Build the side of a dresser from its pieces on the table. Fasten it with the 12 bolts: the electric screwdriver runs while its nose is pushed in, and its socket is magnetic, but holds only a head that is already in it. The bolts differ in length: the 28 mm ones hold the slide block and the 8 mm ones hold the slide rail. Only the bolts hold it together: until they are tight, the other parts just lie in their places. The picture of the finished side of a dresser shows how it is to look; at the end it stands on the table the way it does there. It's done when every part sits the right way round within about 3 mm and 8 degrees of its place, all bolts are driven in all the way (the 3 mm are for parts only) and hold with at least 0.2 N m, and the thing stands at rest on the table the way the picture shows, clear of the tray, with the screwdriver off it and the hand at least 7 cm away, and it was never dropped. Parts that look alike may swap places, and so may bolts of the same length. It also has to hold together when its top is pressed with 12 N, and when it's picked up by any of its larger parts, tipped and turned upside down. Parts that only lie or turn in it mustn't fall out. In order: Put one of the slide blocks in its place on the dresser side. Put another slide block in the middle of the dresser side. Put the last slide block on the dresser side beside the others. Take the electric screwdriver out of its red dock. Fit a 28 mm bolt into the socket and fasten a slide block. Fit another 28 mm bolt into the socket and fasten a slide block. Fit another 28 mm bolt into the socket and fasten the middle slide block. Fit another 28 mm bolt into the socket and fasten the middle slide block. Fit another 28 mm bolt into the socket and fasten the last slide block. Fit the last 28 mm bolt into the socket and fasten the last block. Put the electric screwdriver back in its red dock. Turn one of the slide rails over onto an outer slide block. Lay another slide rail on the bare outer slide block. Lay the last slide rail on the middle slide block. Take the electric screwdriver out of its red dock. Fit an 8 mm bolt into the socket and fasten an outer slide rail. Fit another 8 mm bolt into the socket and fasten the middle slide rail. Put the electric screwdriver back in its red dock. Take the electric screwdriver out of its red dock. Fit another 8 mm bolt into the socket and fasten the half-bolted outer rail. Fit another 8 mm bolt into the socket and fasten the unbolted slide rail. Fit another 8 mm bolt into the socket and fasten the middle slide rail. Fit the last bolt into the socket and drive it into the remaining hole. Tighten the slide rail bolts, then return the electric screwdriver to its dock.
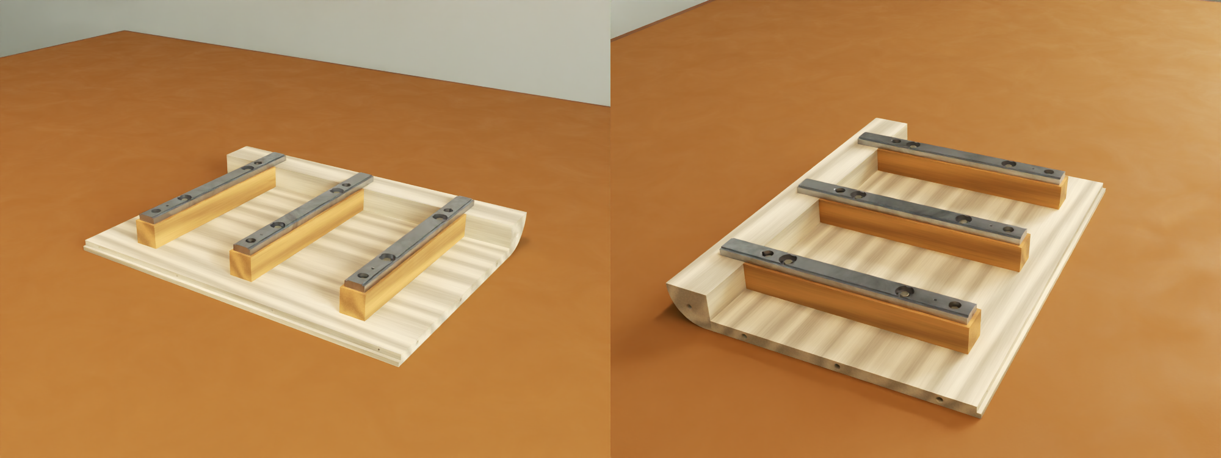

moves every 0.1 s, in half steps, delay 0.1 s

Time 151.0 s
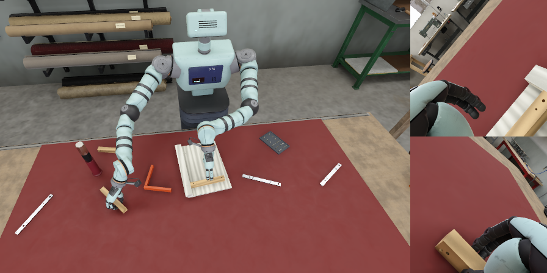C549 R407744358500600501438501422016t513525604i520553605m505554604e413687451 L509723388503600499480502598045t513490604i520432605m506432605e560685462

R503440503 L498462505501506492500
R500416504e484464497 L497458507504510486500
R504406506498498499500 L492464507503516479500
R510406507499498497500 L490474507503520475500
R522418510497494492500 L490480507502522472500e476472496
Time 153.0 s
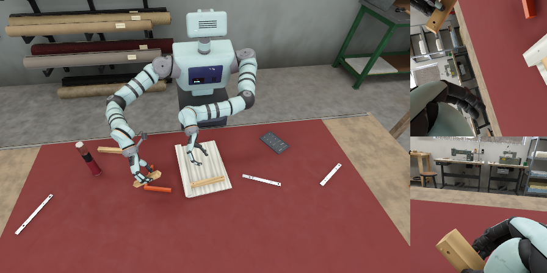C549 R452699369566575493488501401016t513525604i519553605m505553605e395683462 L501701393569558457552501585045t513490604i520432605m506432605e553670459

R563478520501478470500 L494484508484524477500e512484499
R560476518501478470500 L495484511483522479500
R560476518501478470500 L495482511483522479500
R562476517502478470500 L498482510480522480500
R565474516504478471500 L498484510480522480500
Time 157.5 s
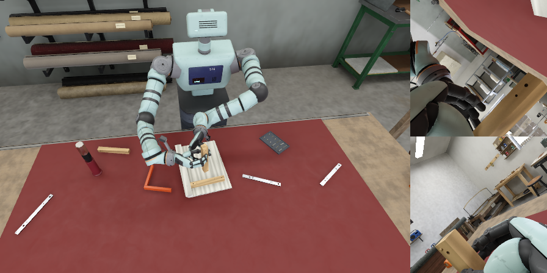C549 R503680383587500549549500413016t513525604i519553605m505553604e430698450 L503690387550498413586496550045t513490604i520432605m506432605e565659458

L504496500
hold
hold
Lt500496500i500503500m500504500
Lt500491500i500509500m500505500
Lt500495500i500505500m500505500
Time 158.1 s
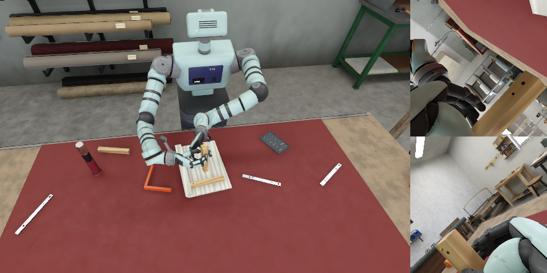C549 R503680383587500549549500413016t513525604i519553605m505553604e430698450 L503690386550498413586496550044t513489604i520432605m506433605e566658458

Lt500496500i500505500m500505500
Lt500496500i500504500m500505500
Lm500504500
Lt499500500i500501500m500501500
Rt502518494 Lt500494499i499504499m499504499
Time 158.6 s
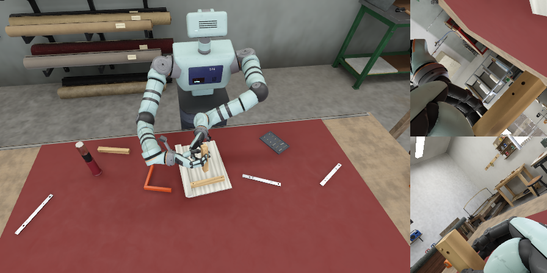C549 R503680383587500549549500413016t513525604i519553605m505553604e430698450 L503690386550498414586496550027t513481605i520442605m506441605e566658458

Lt501487497i499508498m499507498
Lt502480494i499511497m499510496
Lt502480493i499511497m500510496
Lt501481493i499511497m500510496
Lm500510497
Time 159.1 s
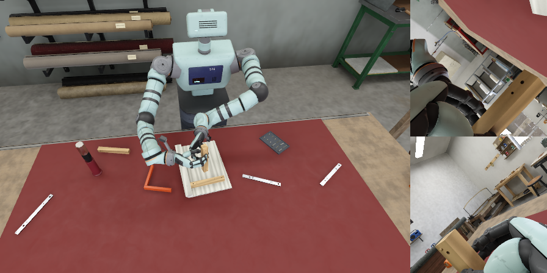C549 R503680383587500549549500413016t513525604i519553605m505553604e430698450 L503690386550498414586496550016t513475603i520446605m505446604e566658458

Lt501480493
Li498511497
Lt502480493
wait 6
Ri499491497
hold
hold
hold
Li499511496
hold
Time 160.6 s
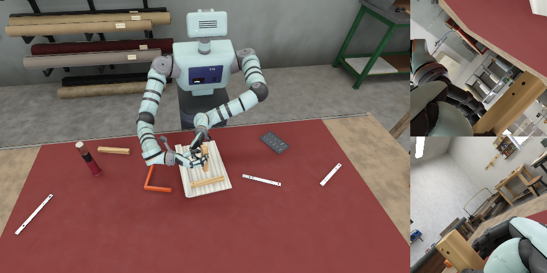C549 R503680383587500549549500413016t513525604i520553605m505553604e430698450 L503690386550498413586496550016t513475604i519447605m505446605e566658458

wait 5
Rt501519493
Rt501511497i500495499m500495498
Rt500501500i500499500m500499500
Rt500499500i500501500m500501500
Rt500499500i500502500m500502500
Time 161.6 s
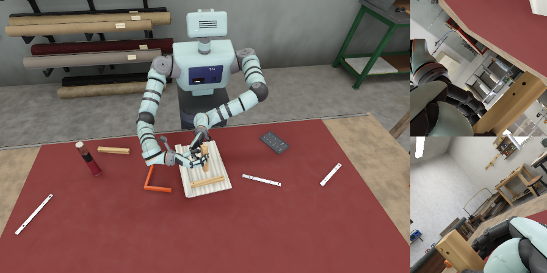C549 R503680383587500549549500413018t513524604i520554605m506554605e430698450 L503690386550498414586496550016t513475604i520447605m505446605e566658458

Rt500499500i500502500m500502500
Rt500498500i500503500m500503500
Rt500492500i500508500m500508500
Rt500488500i500511500m500511500
hold
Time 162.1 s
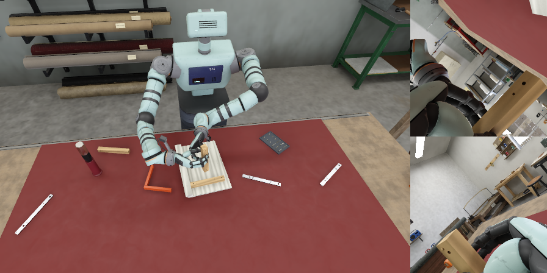C549 R503680383587500549549500413029t513519604i520560605m506561605e430698450 L503690386550498414586496550016t513475604i520447605m506446605e566658458

Ri500505500m500505500
Ri500502500m500502500
hold
Ri500501500 Lt503480492
hold
hold
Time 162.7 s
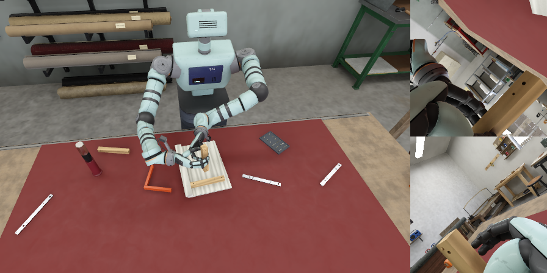C549 R503680383587500549549500413045t513510604i520567605m506568605e430698450 L503690386550498414586496550016t513475604i520447605m506446605e566658458

hold
hold
Lt501480493
hold
hold
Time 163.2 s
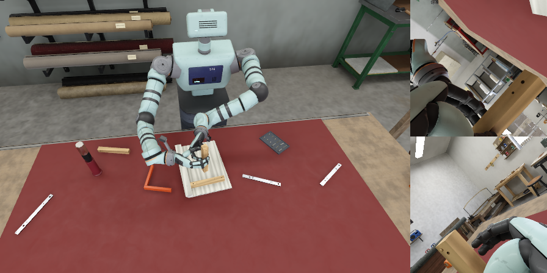C549 R503680383587500549549500413045t513510604i520568605m506568605e430698450 L503690386550498414586496550016t514475604i520447605m506446605e566658458

hold
R494496499
R485498493
R472498483
R458498477
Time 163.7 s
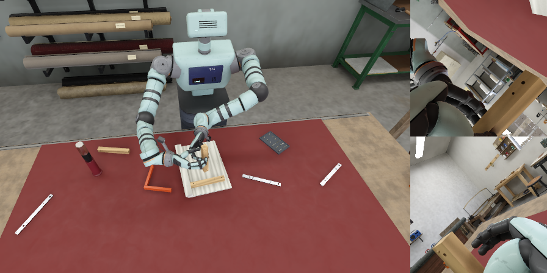C549 R501680381587500549549500413045t513510604i520568605m506568605e430697450 L503690386550498414586496550016t514475604i520447605m506446605e566658458

R450498480498500504500 L501496503500498500500
R448500488497500507500 L503498503502498501500
R450504504491500516500e485488500 L501502507507494503500
R452506520487500523500 L500508509510488507500
R453510531485500528500 L499512513515482511500
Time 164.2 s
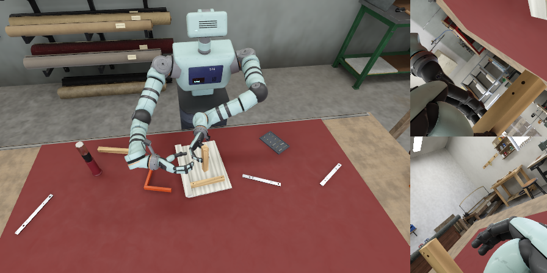C549 R487682378587510549549500413045t513510604i520568605m506568605e426693448 L504691387553502415585496553016t514475604i520447605m506446605e565659458

R455512537482500531500 L497516516519478515500
R458510536482498531500 L498516519520478518500
R460510535482498531500 L498518519520476520500
R459512537482498531500 L499518517520476520500e473518501
R459512538481498533500 L499518517520476520500
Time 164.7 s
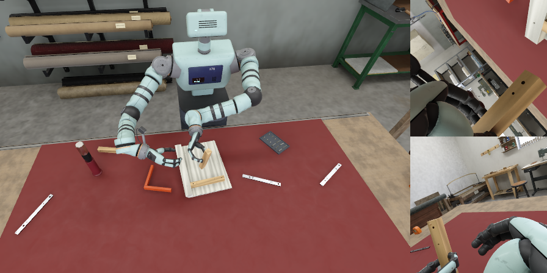C549 R474687387579542545549500413045t513510604i520568605m506568605e412693455 L503698391567526431572497569016t514475604i520447605m506446605e560665458

R460512539483500534500 L497514516517476521500
R461514537483500532500 L499514517514476522500
R461512537482498531500 L499516517514476522500
R462510536482498531500 L500516515513476524500
R462510536483498532500 L502516516513476524500
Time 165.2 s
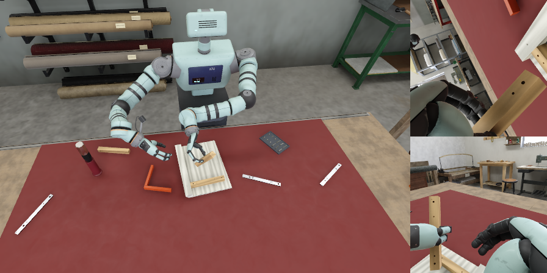C549 R462692396561571535549500413045t513510604i520568605m506568605e397690463 L502704395573550453555497583016t514475604i520447605m506446605e554670459

R461512537483498532500 L501516518513478524500
R463512538482500531500e468490532 L503516517511478525500
R463512538482500531500 L504516515510476526500
R463512538483500532500 L504516515508476526500
R464514536483498532500 L503518512508476526500
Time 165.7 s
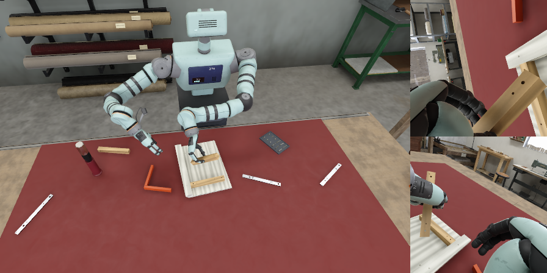C549 R451697406537591520549500413045t513510604i520568605m506568605e387686473 L502710400566571476536498593016t514475604i520447605m506446605e551675460

R465516535483498532500 L502518514506478527500
R464516536483500532500 L501520518505478528500e504514502
R463518538484500530500 L501520518503476528500
R464516536485500528500e479496537 L502522521504476526500
R474512528488500521500 L502522521503478528500
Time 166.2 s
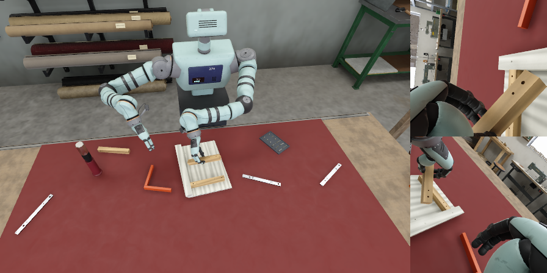C549 R439703415508600505549500413045t513510604i520568605m506568605e378681485 L502717404549587493514499599016t514475604i520447605m506446605e552680461

R485506518493498515500 L504522520500478529500
R494500508 L507522519498476528500
R500498504 L506524520498476528500
L504524520498478528500
L505524518497478527500e521524512
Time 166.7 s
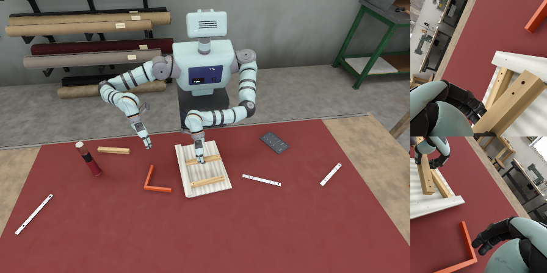C549 R436705417499600500549501413045t513510604i520568605m506568605e376681489 L502724409525597502493500600016t514475604i520447605m506446605e557688463

L504522520496478524500
L503518519496480523500t502480493
L502514514496484518500
L503508508497490512500
L502504505498496505500
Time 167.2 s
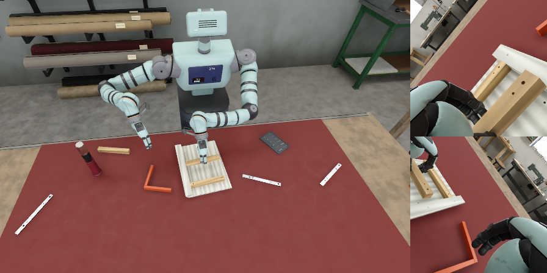C549 R436705417500600501549501413045t513510604i520568605m506568605e376681490 L502730412504600501475500597016t514475604i520447605m506446605e562696466

L501498503499498502500
L501496503
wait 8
Li498511496
hold
hold
hold
hold
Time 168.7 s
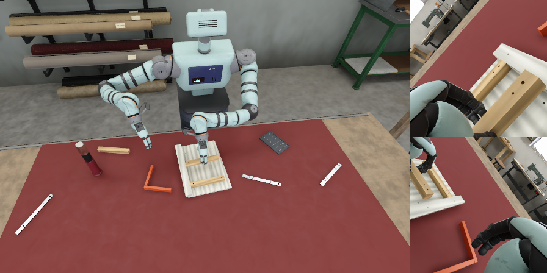C549 R436705417500600501549501413045t513510604i520568605m506568605e376681489 L502731413502600500473500596016t514475604i520447605m506447605e563697467

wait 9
L503498503
L503504503
L504510502
L504518502501500498500
L504524502499500497500
L503526503
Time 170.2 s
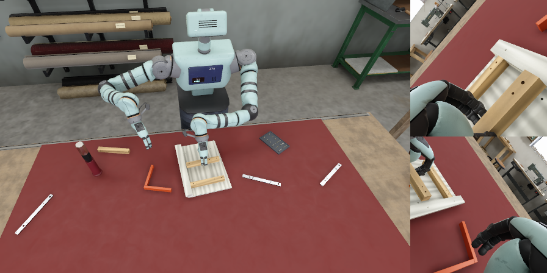C549 R436705417500600501549501413045t513510604i520568605m506568605e376681489 L502734412503600501473500596016t514475604i520447605m506447605e563698468

L503520503500502500500
L502512505
L501506503
L501500503
hold
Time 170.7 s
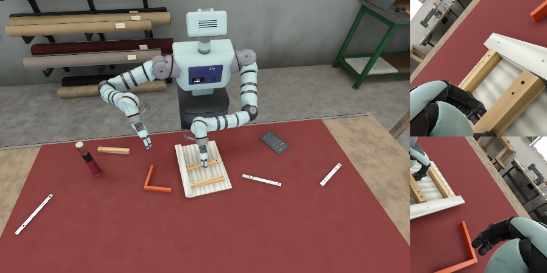C549 R436705417500600501549501413045t513510604i520568605m506568605e376681489 L502739413504600500474501597016t514475604i520447605m506447605e563700469

hold
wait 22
L501498503499500497500
L498500504
L498500504
L497500503
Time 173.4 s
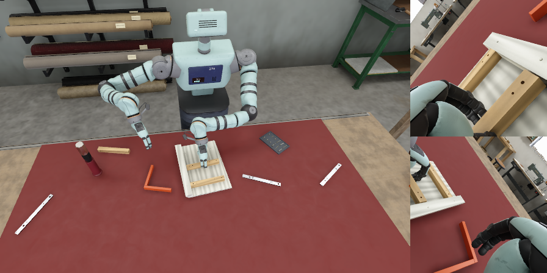C549 R436705417500600501549501413045t513510604i520568605m506568605e376681489 L502740413505600500474501597016t514475604i520447605m506447605e563700469

L497500501
hold
L502498501
L501498498
L501496498
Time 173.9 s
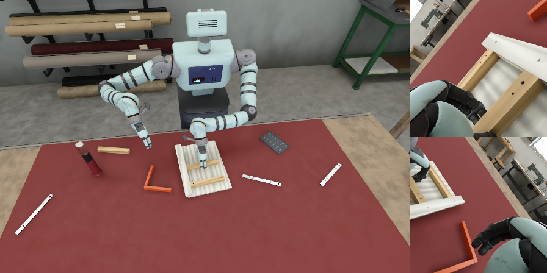C549 R436705417500600501549501413045t513510604i520568605m506568605e376681489 L501740413505600500474501597013t513473603i519448604m505448604e562700469

L503496499t502479492i499511496m499510496
L503496497
L503498497
L502500501i498510497
L501500503
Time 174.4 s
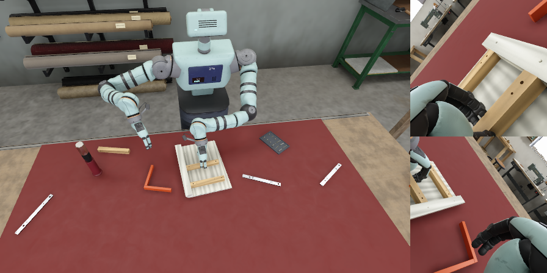C549 R436705418500600501549501413045t513510604i520568605m506568605e376681489 L502740412505600500474501597010t513473603i520450604m505449604e562700469

L502500505
hold
hold
L500498504
hold
Lm500510496
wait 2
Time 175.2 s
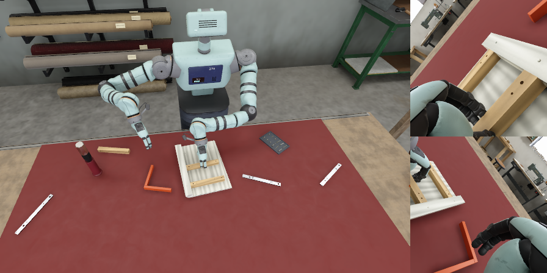C549 R436705417500600501549501413045t513510604i520568605m506568605e376681489 L501740412505600500474501597010t513472603i519450605m505449605e562700469

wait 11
Lt503481493
hold
Lm500511495
hold
hold
hold
hold
hold
hold
hold
hold
hold
hold
Lm498511494
hold
hold
hold
Lm500511495
hold
hold
hold
hold
hold
hold
hold
hold
hold
hold
Lt502485495i499508497m500509496
Lt501494498i500503499m500504498
